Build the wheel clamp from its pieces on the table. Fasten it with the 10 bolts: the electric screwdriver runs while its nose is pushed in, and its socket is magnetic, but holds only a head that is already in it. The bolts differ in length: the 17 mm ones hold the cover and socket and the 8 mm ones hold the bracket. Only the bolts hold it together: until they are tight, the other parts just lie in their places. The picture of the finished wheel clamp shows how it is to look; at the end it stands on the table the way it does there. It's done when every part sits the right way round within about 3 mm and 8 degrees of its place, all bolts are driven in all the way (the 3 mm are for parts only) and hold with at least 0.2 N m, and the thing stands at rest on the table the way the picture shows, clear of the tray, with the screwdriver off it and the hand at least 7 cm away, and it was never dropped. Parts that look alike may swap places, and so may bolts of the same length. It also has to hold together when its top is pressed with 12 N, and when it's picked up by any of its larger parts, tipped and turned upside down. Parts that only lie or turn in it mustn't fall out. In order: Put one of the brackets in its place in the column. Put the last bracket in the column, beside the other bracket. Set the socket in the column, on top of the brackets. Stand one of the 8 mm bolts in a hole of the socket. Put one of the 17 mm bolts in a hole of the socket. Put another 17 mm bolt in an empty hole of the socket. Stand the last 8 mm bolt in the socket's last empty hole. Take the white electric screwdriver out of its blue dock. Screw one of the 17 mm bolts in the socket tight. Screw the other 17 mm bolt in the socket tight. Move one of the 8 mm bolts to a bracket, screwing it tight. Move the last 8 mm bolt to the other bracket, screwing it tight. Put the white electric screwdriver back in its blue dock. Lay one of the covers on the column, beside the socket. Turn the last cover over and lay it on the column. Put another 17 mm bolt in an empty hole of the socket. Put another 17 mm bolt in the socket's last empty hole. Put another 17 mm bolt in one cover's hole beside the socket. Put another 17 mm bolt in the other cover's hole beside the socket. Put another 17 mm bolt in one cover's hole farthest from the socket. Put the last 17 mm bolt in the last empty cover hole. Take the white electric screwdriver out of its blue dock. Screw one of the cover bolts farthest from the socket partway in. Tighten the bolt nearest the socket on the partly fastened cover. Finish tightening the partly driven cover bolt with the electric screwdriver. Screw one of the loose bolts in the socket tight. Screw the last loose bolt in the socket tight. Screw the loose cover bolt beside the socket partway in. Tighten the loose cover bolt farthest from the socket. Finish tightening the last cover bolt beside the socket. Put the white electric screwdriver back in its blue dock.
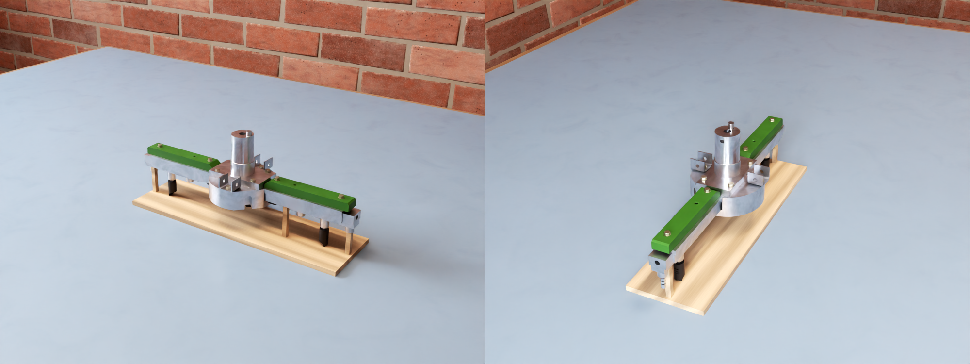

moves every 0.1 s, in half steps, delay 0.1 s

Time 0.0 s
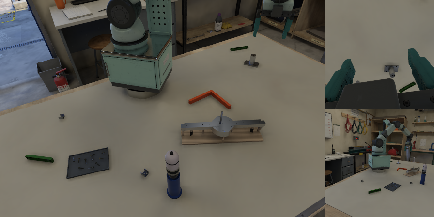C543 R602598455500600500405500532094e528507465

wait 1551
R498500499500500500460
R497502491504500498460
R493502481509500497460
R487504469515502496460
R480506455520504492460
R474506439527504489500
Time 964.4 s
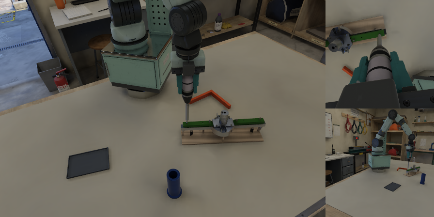C543 R518609389500600500400500500036e480491432

R500504500
R498504499
R498504499
R500502500
R500502500
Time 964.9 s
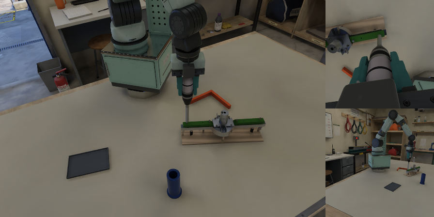C543 R517611389500600500400500500036e481492431

hold
R498500499
R498500499
R500502500
R500498500
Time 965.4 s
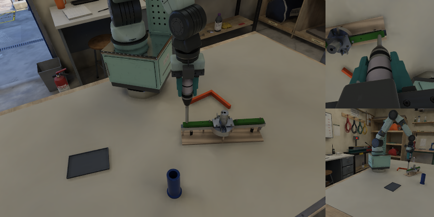C543 R517611389500600500400500500036e481492430

hold
hold
hold
hold
hold
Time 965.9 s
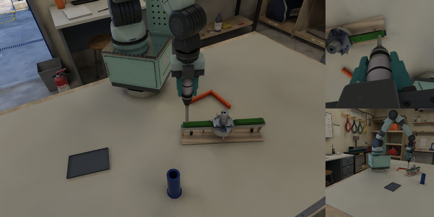C543 R517611389500600500400500500036e481492430

hold
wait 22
R500500500
R497504501
R497508501
R500506500
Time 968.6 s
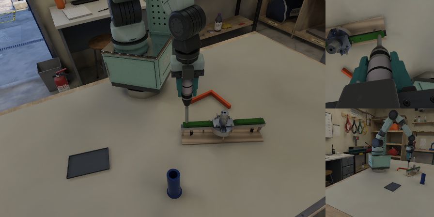C543 R517612389500600500400500500036e481493430

R500508500
hold
hold
hold
hold
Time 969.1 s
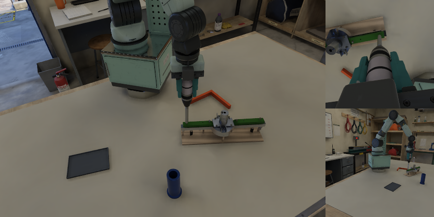C543 R517613389500600500400500500036e481493429

R499506502
hold
R500506500
R500506500
hold
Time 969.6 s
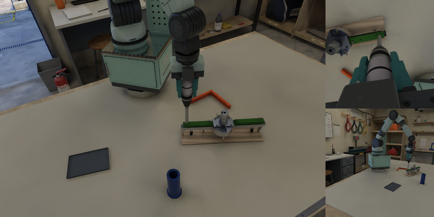C543 R517613389500600500400500500036e481493429

R499508502
hold
hold
hold
hold
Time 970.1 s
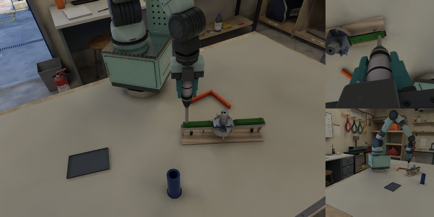C543 R517613389500600500400500500036e481493429

hold
hold
hold
hold
hold
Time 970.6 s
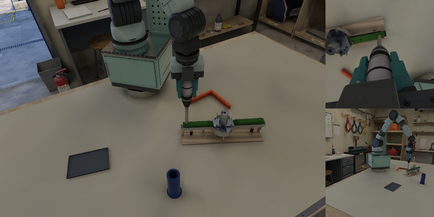C543 R517613389500600500400500500036e481493429

hold
Re513502502
hold
hold
hold
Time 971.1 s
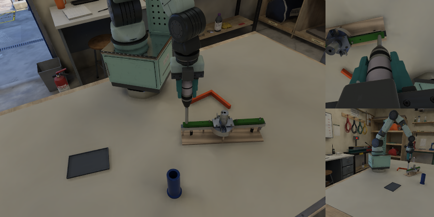C543 R517613389500600500400500500036e482493430

R500506500
hold
R500508500
hold
hold
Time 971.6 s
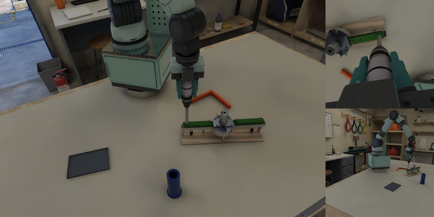C543 R517614389500600500400500500036e483493430

hold
hold
hold
hold
R499508502
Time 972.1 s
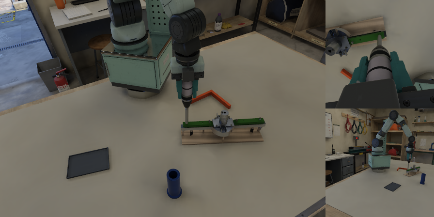C543 R517614389500600500400500500036e483493430

hold
hold
hold
hold
hold
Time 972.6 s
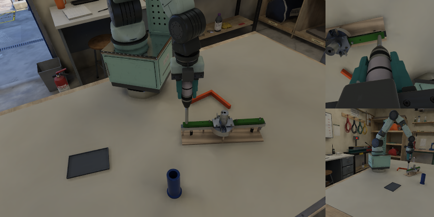C543 R517614389500600500400500500036e483493430

hold
hold
hold
R500504500
R500498500
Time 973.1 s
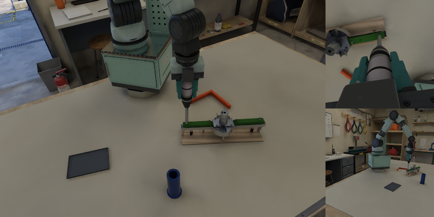C543 R517614389500600500400500500036e483493430

R499494502
R499496502
hold
hold
hold
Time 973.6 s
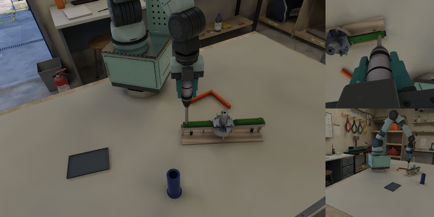C543 R517613389501600500400501500036e482493430

hold
hold
hold
hold
hold
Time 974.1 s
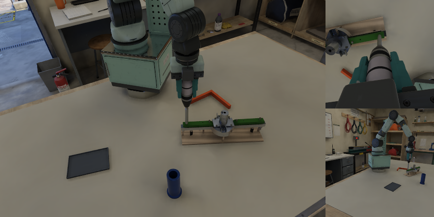C543 R517613389501600500400501500036e482493430

hold
hold
hold
hold
hold
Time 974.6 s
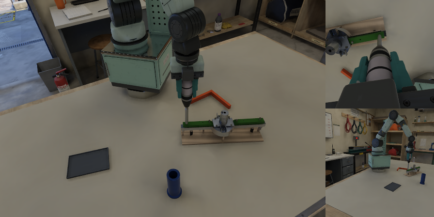C543 R517613389500600500400500500036e482493430

hold
hold
hold
hold
hold
